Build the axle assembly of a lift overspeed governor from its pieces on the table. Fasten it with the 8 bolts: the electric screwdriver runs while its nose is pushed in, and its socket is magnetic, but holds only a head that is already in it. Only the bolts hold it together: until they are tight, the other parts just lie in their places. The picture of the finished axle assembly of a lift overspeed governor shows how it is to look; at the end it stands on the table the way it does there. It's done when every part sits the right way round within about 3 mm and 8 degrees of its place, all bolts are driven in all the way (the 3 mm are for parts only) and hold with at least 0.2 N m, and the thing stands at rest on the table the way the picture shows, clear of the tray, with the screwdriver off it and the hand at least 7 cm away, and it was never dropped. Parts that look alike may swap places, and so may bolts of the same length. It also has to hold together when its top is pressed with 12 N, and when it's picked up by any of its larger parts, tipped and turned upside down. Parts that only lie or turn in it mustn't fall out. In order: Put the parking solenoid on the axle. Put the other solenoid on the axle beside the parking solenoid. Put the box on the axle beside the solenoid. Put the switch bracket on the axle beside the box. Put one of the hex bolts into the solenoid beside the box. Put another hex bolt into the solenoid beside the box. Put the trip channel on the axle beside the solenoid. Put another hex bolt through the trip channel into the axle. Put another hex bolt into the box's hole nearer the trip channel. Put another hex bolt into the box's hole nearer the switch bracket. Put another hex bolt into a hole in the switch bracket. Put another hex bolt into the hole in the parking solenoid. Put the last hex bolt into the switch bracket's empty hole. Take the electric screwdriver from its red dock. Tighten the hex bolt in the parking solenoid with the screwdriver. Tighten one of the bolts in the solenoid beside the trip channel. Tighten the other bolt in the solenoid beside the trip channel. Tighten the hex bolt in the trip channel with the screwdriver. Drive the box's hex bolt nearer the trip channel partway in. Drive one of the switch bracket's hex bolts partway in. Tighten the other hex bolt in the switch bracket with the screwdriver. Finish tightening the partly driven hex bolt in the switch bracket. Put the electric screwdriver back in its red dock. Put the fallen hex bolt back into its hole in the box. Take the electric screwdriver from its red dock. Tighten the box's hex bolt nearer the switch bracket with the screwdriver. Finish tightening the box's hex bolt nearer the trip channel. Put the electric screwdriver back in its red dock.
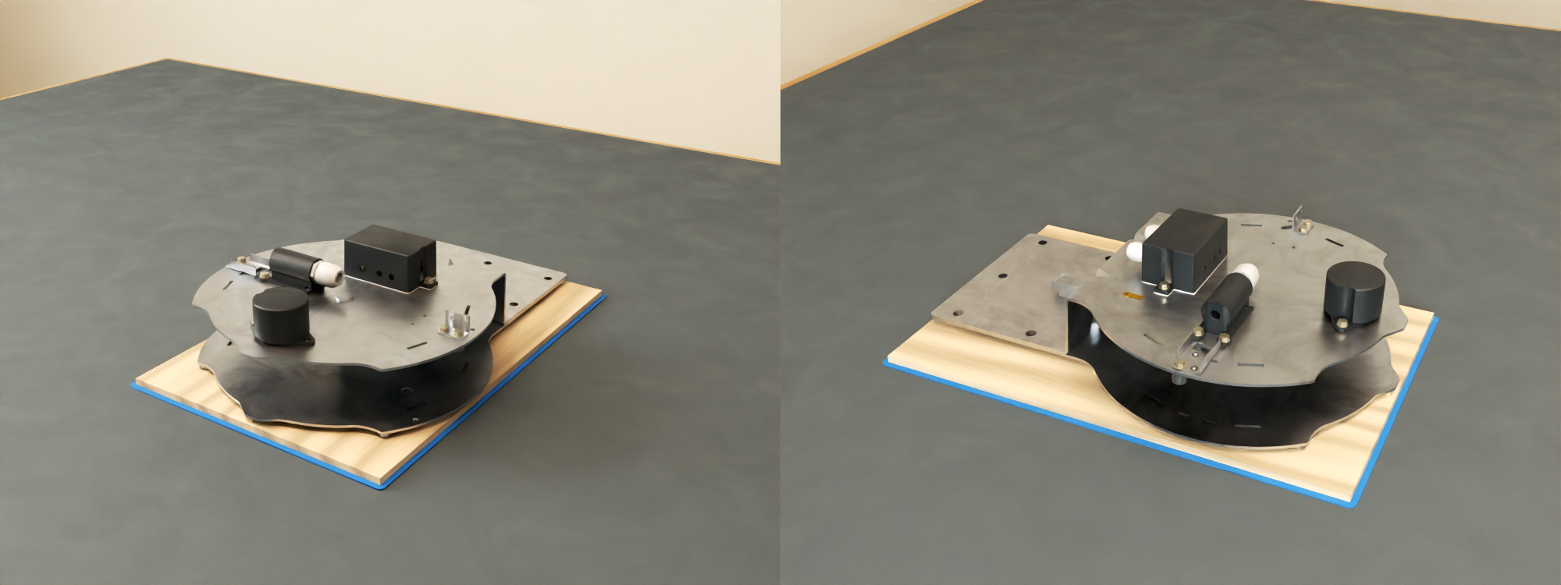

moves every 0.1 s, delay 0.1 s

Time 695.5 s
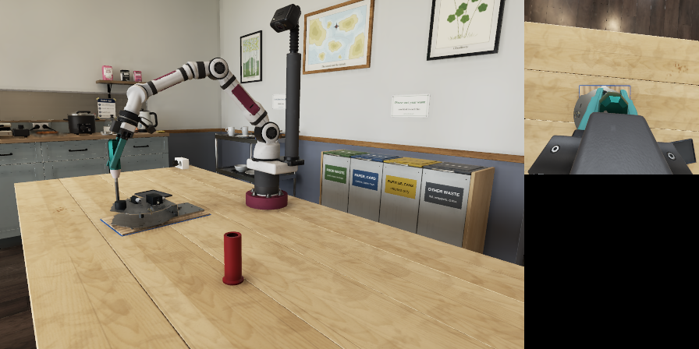C510 R379543511468592476439500579031

hold
hold
hold
hold
hold
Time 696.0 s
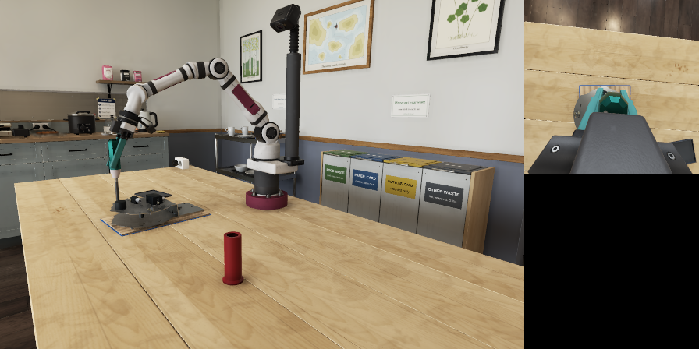C510 R379543511468592476439500579031

hold
hold
hold
hold
hold
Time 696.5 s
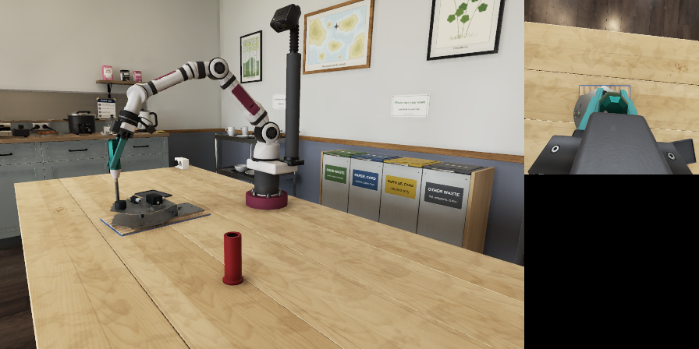C510 R379543511468592476439500579031

R500498500
R499495500
R496493498
R488494495
R481496492
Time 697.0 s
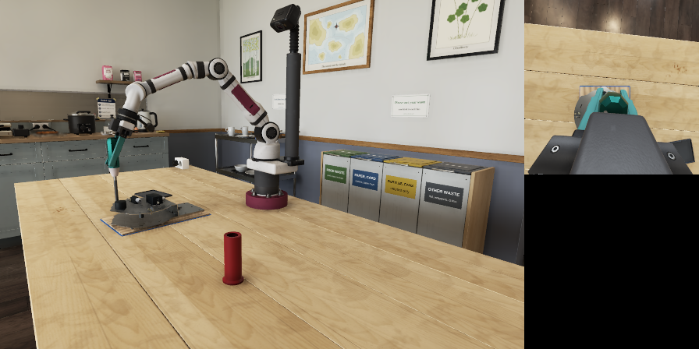C510 R378541510468592476439500579031

R476497489
R478497489
R486497493
R497497499
R511497506
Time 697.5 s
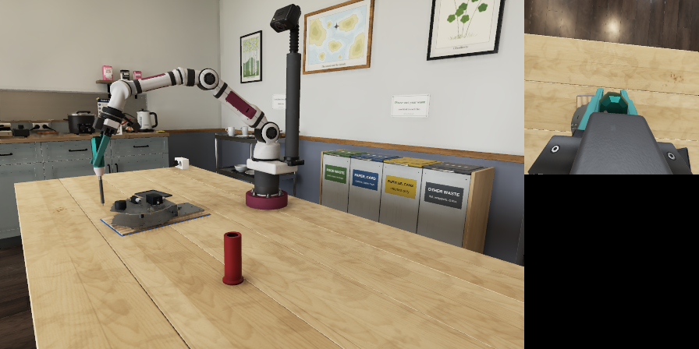C510 R368540506468592476439500579031

R520498510
R521499511
R517499509
R512500506
R507500503
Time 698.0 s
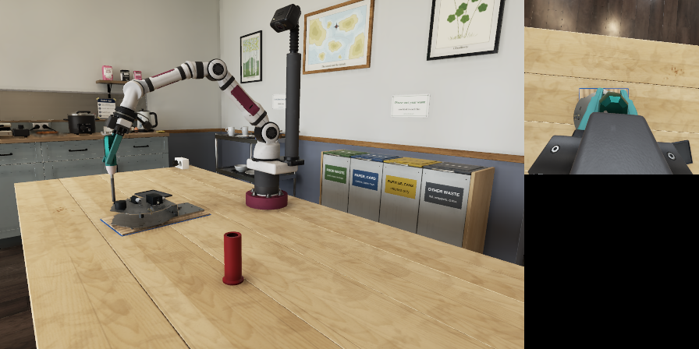C510 R377540510468591475439500579031

hold
hold
hold
hold
hold
hold
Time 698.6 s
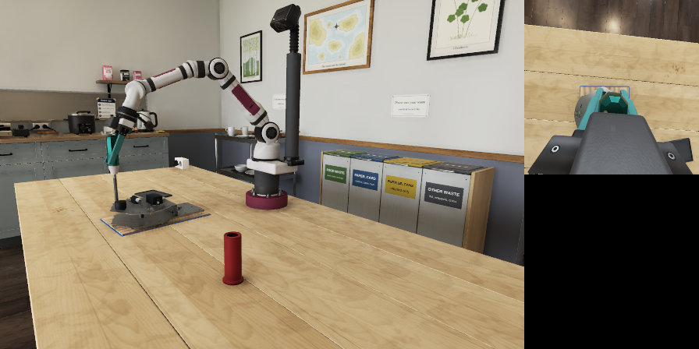C510 R378540510468592475439500579031

hold
hold
hold
hold
hold
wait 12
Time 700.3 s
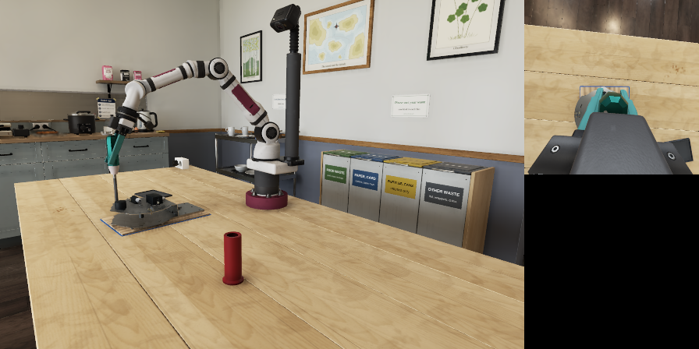C510 R378540510468592475439500579031

hold
hold
hold
hold
hold
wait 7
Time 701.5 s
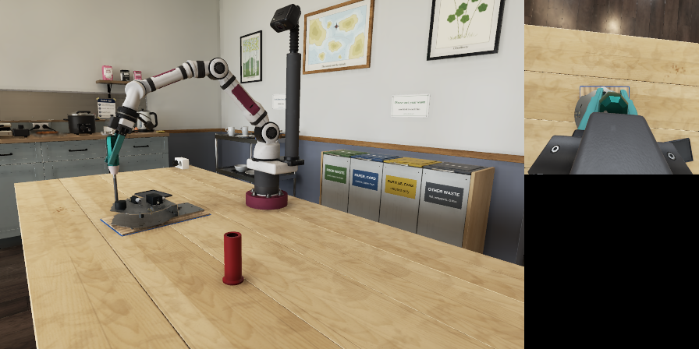C510 R378540510468592475439500579031

hold
hold
hold
hold
hold
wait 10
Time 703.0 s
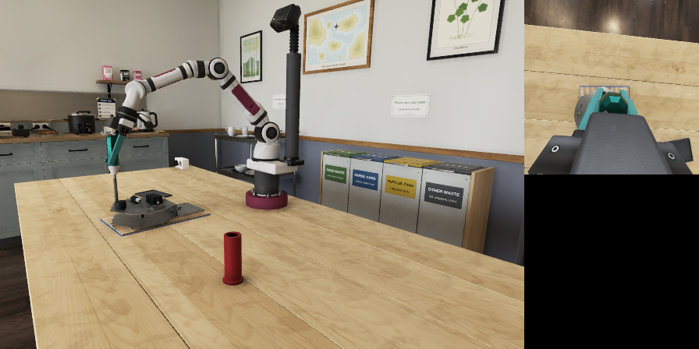C510 R378540510468592475439500579031

hold
hold
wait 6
R499499500
R495499498
R490498495
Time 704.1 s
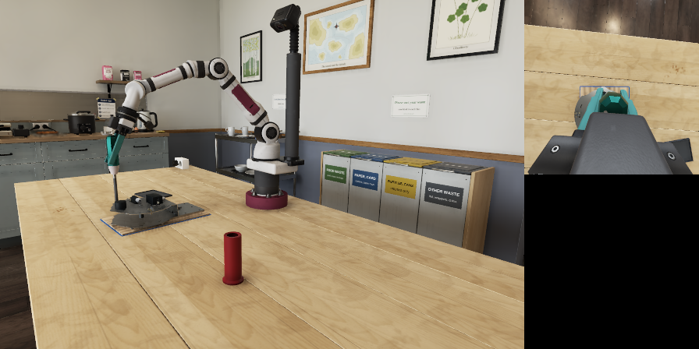C510 R378540510468592475439500579031

R481498491
R476499487
R481500490
hold
R508500504
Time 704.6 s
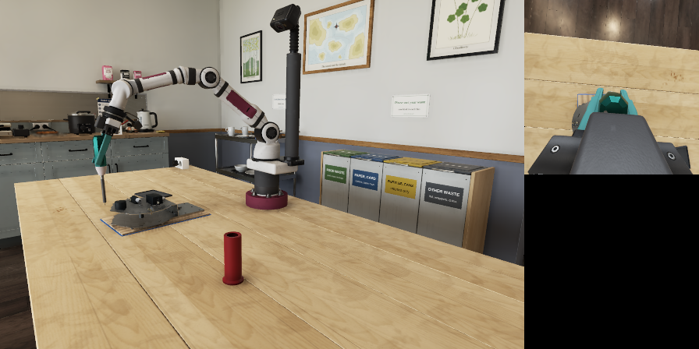C510 R370540506469592476439500579031

R521500510
R524500511500500500500
R521501510
R514502506
R507502503
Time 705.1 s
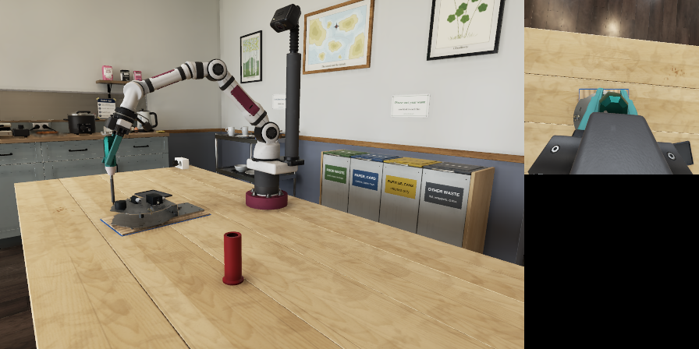C510 R377540510467591475439500579031

R503502501
hold
hold
hold
hold
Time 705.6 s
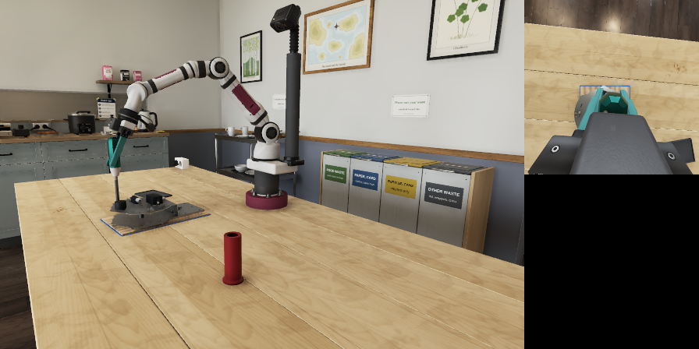C510 R379541511468591475439500579031

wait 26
R500499501
hold
hold
hold
hold
hold
hold
hold
hold
hold
hold
hold
hold
hold
hold
hold
R500500500
R501501500
R501502500
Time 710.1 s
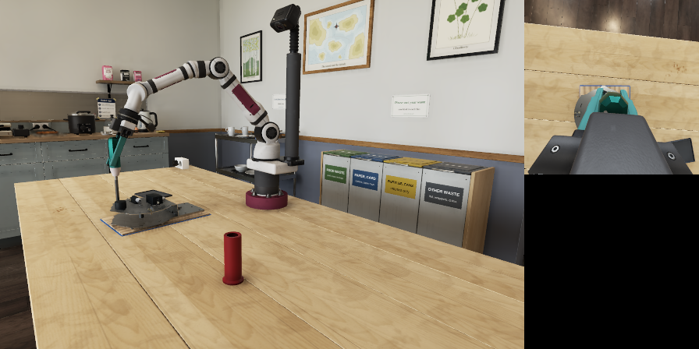C510 R379541511468591475439500579031

R500502500
R500502500
R500501500
hold
hold
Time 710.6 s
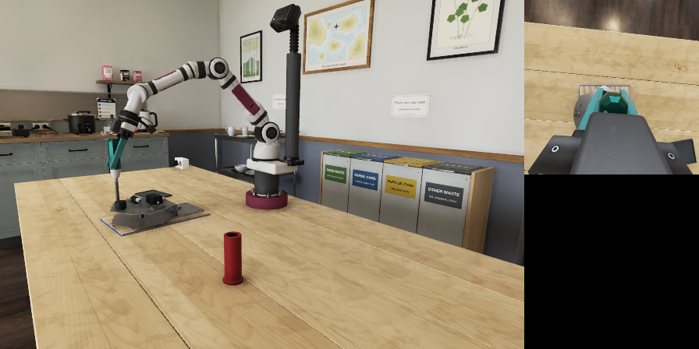C510 R379543511468591475439500579031

hold
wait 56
R500500500
hold
hold
R500499501
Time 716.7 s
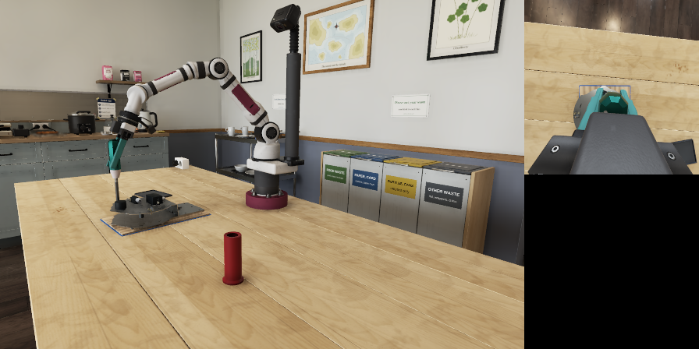C510 R379543511468591475439500579031

hold
hold
hold
hold
hold
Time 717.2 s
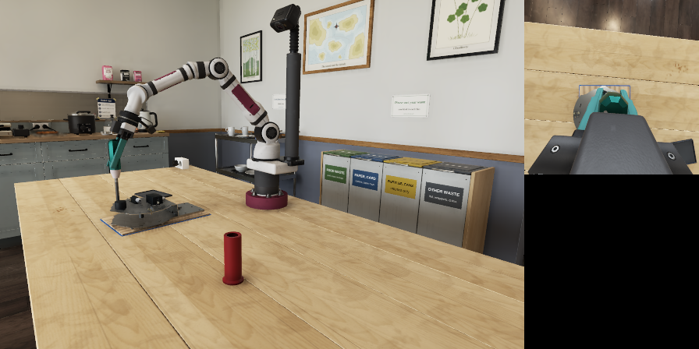C510 R379543511468591475439500579031

hold
hold
hold
hold
R500500500
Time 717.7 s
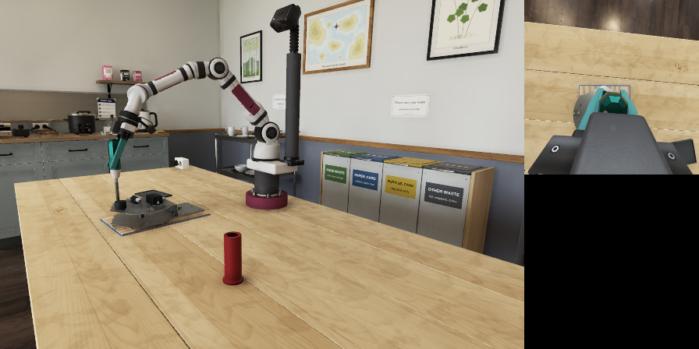C510 R379543511468591475439500579031

R500502500
R500502500
R500503500
R500504500
hold
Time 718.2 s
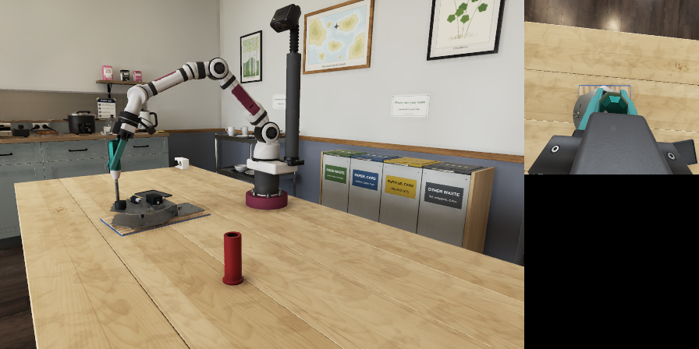C510 R379544511468591475439500579031

hold
hold
hold
R500503500
hold
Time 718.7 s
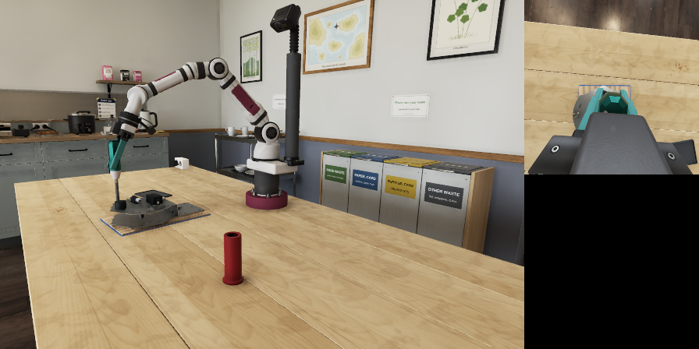C510 R379544511468591475439500579031

R499503500
hold
hold
R500503500
hold
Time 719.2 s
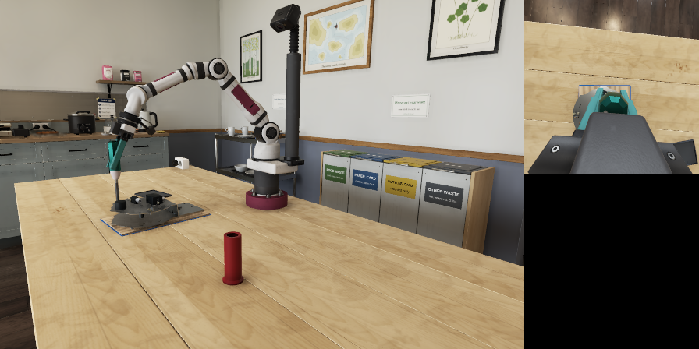C510 R379544511468591475439500579031

hold
hold
hold
hold
R499503499
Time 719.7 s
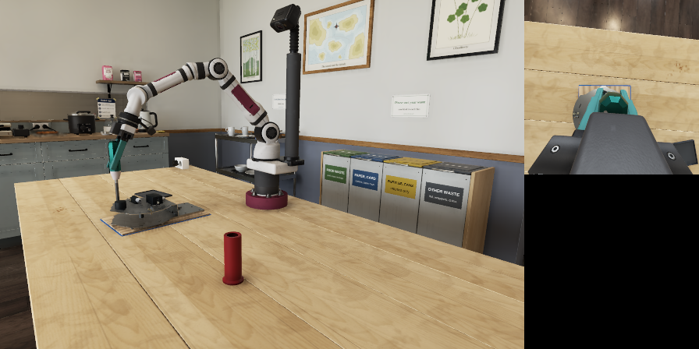C510 R379544511468591475439500579031

hold
R500503500
hold
hold
hold
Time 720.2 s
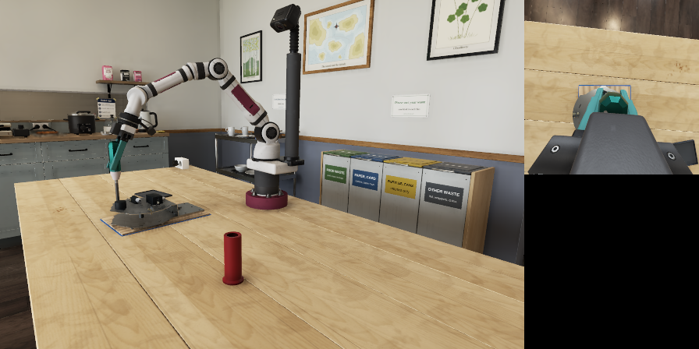C510 R379544511468591475439500579031

hold
hold
hold
hold
R499503499
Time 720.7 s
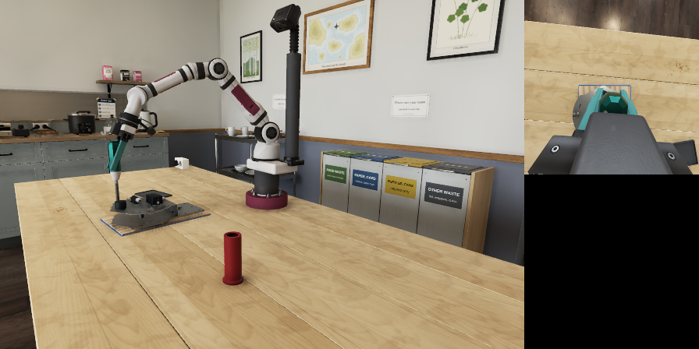C510 R379544511468591475439500579031

R500503500
R500503500
R500503500
R500504499
hold
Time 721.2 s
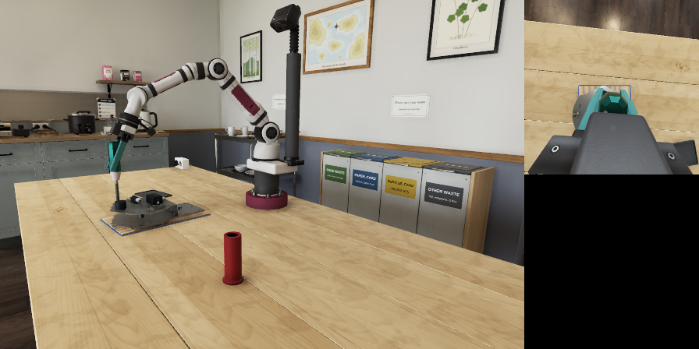C510 R379545511468591475439500579031

hold
R500503500
R500504500
hold
hold
